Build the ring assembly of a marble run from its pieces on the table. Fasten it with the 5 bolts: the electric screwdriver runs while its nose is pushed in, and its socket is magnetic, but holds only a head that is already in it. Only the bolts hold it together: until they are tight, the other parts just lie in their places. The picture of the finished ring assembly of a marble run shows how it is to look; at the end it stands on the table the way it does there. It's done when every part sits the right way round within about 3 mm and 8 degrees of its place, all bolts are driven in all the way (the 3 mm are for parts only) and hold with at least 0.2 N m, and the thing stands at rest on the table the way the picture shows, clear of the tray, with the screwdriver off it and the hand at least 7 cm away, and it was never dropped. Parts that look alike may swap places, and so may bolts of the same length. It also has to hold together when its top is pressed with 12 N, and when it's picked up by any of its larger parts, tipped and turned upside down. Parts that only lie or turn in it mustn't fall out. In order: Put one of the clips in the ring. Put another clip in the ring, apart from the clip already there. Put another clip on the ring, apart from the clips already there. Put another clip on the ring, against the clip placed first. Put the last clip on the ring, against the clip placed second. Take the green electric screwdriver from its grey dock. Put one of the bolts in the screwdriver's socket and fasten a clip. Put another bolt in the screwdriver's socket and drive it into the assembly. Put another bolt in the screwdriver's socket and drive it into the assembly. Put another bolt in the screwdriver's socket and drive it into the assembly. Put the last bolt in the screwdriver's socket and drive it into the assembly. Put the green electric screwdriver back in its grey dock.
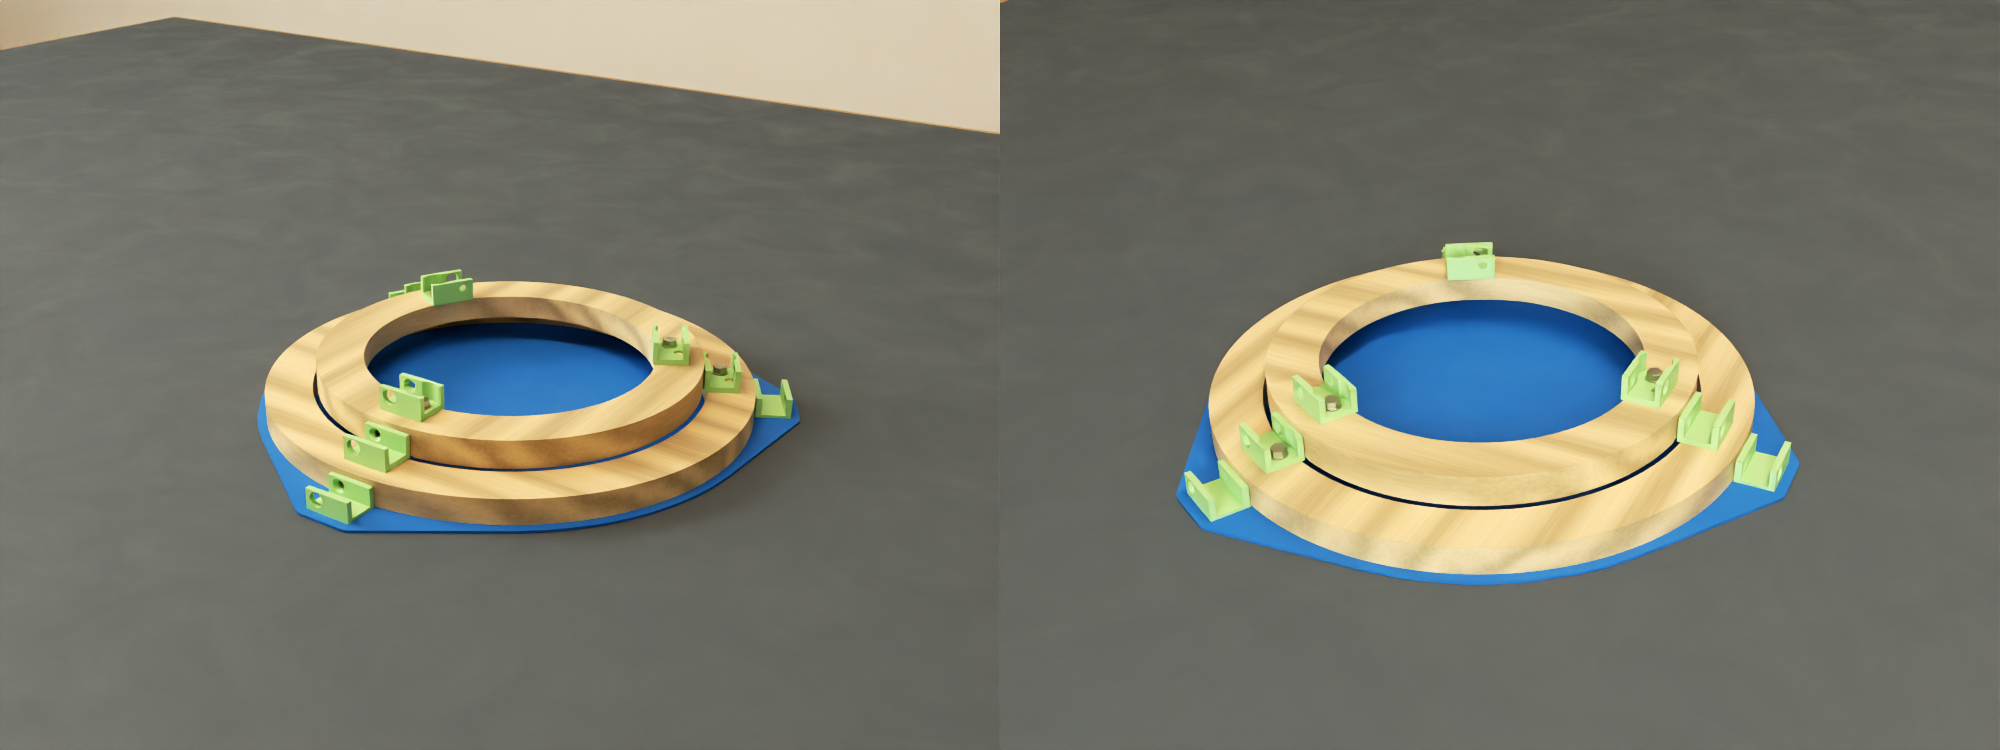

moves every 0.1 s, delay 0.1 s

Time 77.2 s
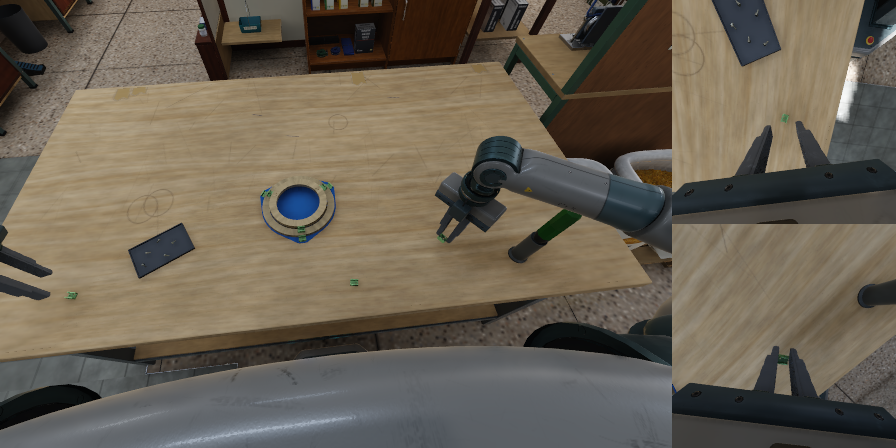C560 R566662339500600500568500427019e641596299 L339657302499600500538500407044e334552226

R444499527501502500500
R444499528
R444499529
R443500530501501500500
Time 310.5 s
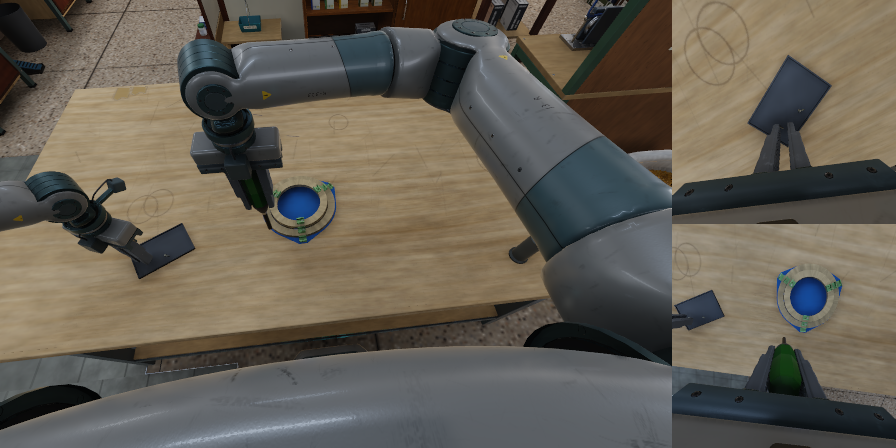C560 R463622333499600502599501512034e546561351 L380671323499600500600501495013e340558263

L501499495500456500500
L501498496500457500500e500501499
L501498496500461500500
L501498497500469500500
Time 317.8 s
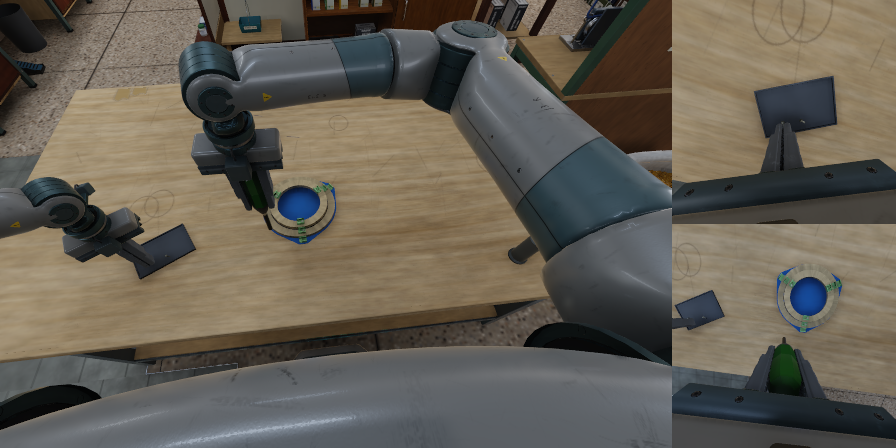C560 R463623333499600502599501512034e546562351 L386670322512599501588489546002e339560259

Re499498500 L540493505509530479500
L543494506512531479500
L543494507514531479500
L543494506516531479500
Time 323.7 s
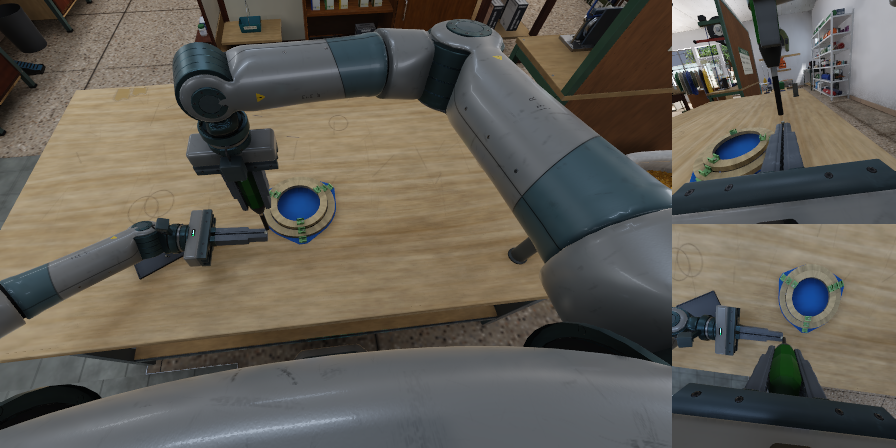C560 R460624333499600502599500512034e543561350 L460656334599512511512500401002e357607261

R498501498
R499502498 L501498499
R500503498
R500502499
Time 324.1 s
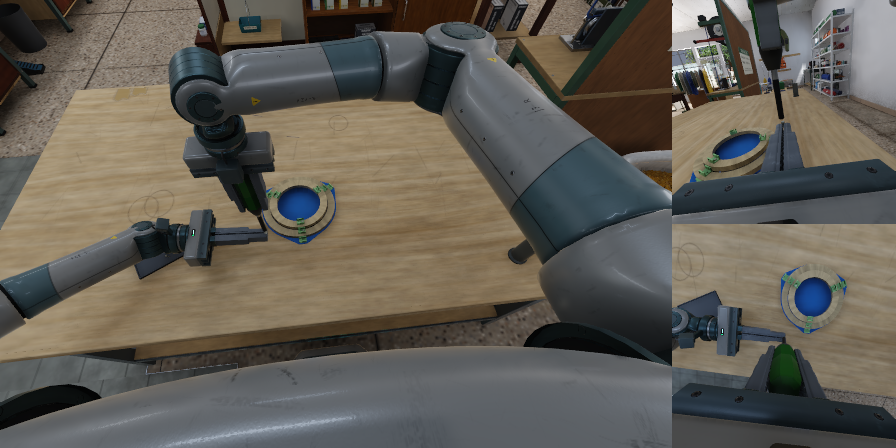C560 R459625333499600502599501512034e542562350 L460656334599512511512500401002e356607260

R501501499
R501500500
R502500499
hold
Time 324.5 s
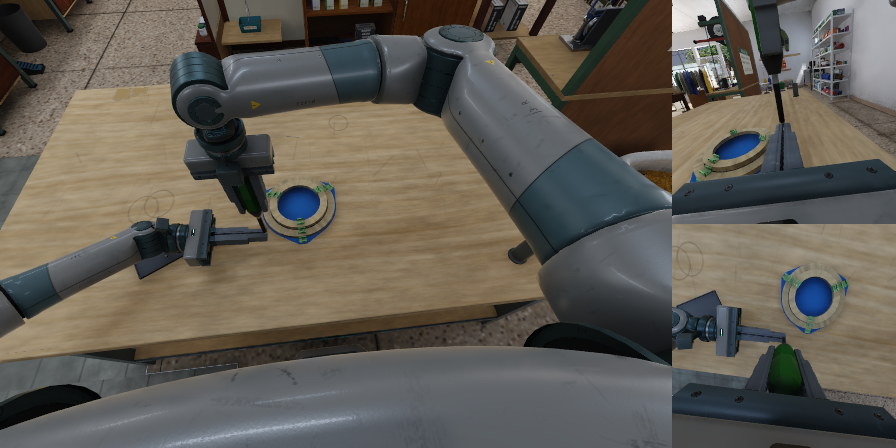C560 R459626333499600501599501512034e542563350 L460656334599512511512499401002e356607260

R502500498
R502500498
R503501498
R503501499
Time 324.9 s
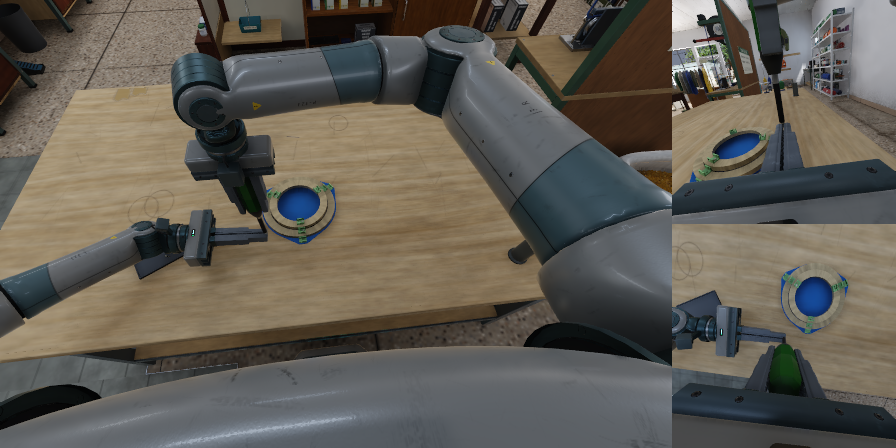C560 R459626333499600502599501512034e543563350 L460656333599513511511500401002e356607261

R503502500
R502502500
R501502500
R501502499
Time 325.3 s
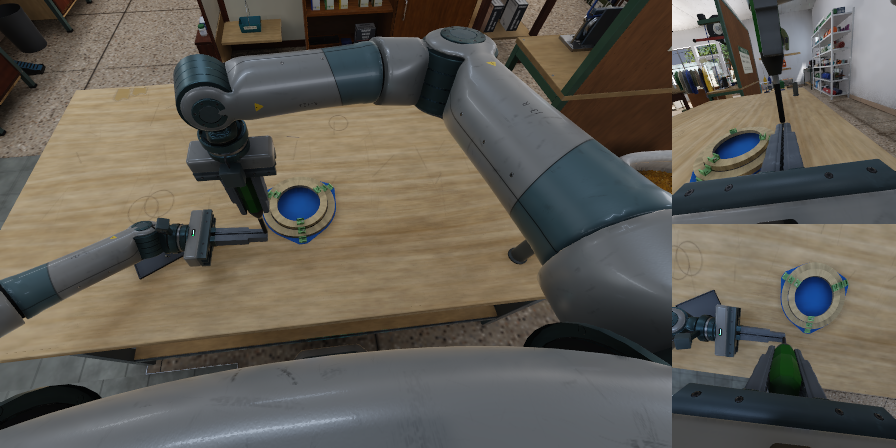C560 R459627333499600501599501512034e543563350 L460656334598513511512499401002e356607261

R501502499
hold
hold
R502501500
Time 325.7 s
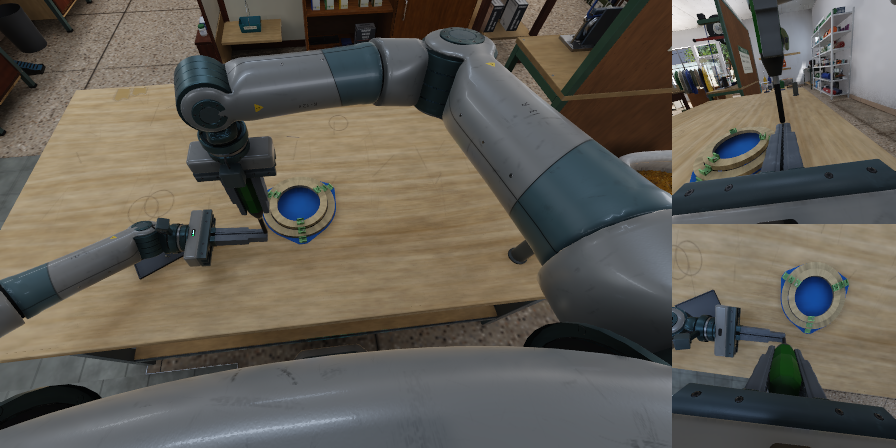C560 R459627333499600501599501512034e543563350 L460656334598513511512499401001e356607261

R502502500
R501502500
hold
hold
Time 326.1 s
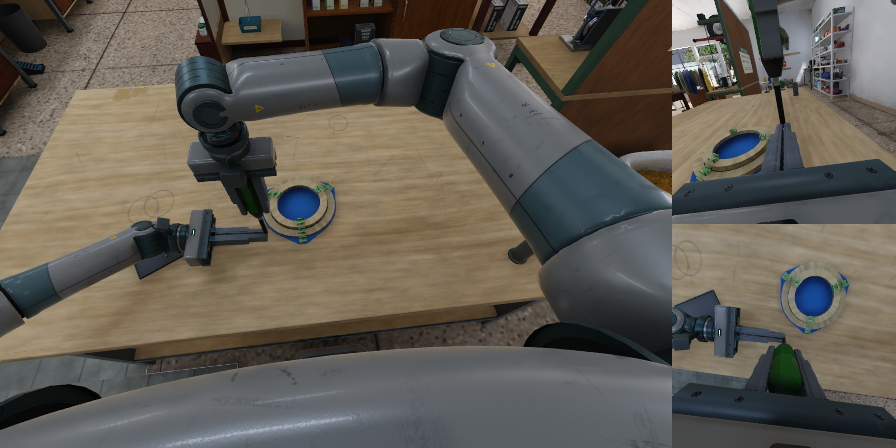C560 R459627333499600501599501512034e543564350 L460656334598513511512499401002e356607261

R501501499
hold
R502499499
R502497499
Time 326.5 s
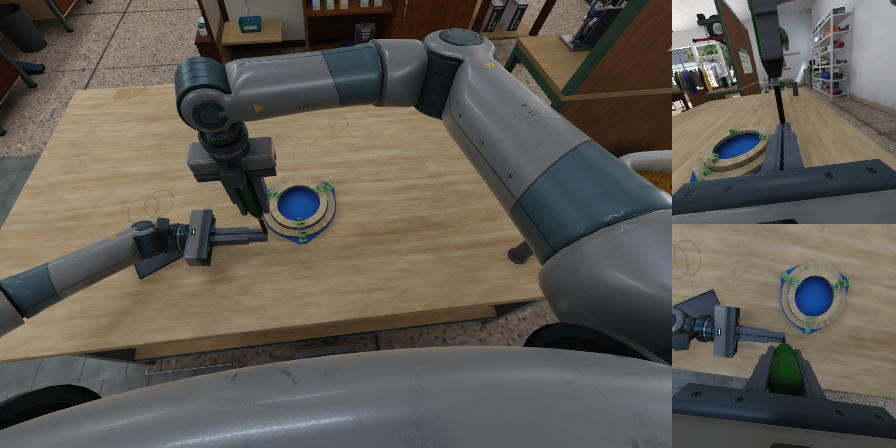C560 R459627333499600501599501512034e543564350 L460656334599513511511500401002e356607261

hold
R502498500
hold
hold
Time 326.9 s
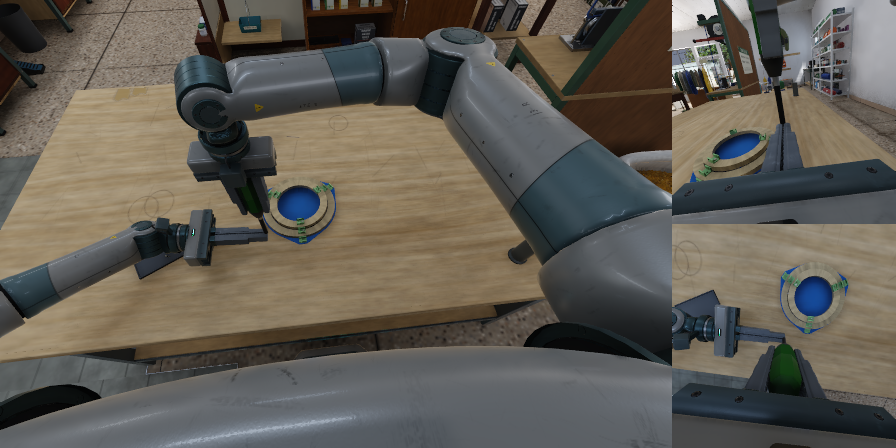C560 R460627333499600501599501512034e543563350 L460656334599513511512500401001e356607261

hold
R501499499 L501498499
hold
hold
hold
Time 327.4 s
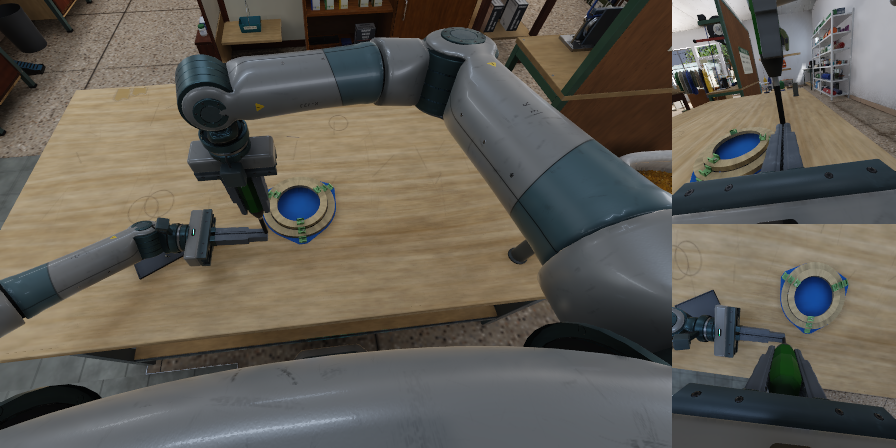C560 R460627333499600501599501512034e543563350 L460656334599513511512500401001e356607261

hold
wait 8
L501498499500500499515
L501499499500500500500
hold
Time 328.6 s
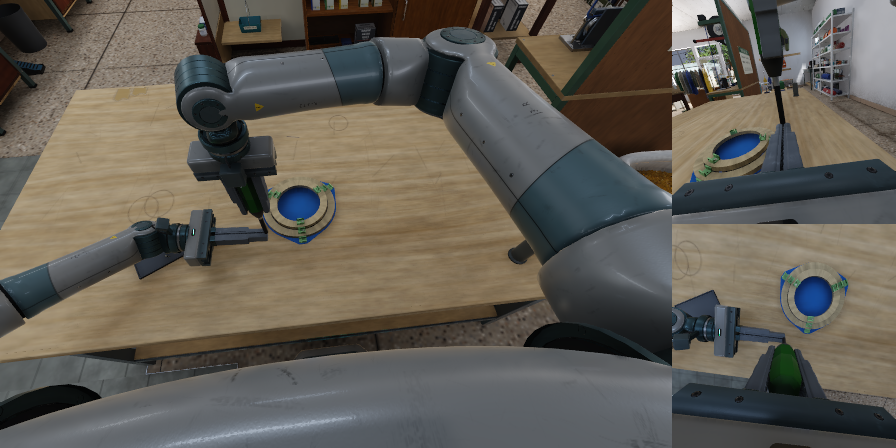C560 R460627333499600501599501512034e543563350 L460656334599512511512499401016e357607261

R501497499
R501496499
hold
R501496499
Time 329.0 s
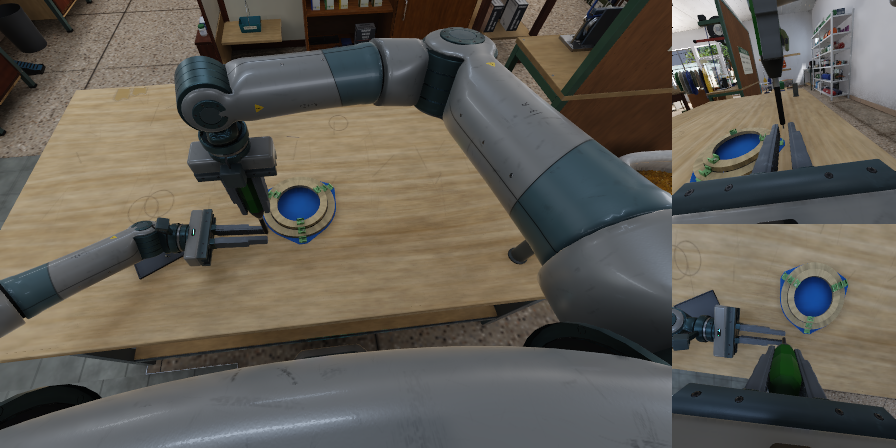C560 R460627333499600502599501512034e543563350 L460656334599512511512499401016e356607261

R500495499
R500493499
R500490499
R501488498
